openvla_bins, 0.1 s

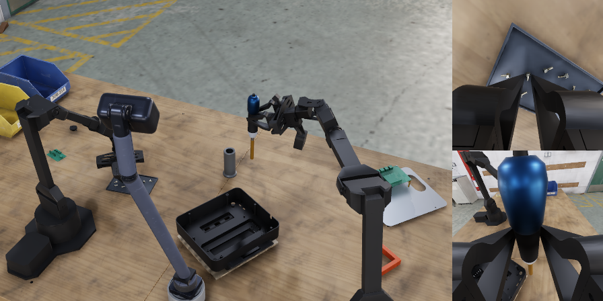R 75 -95 1618, -88 7 47, 35 -58 74, 29. L -340 99 1903, 2 78 63, 98 -13 13, 9. Camera 1282, -2 -78 -63

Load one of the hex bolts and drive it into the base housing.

128 128 128 128 128 128 96 127 128 128 128 128 128 0
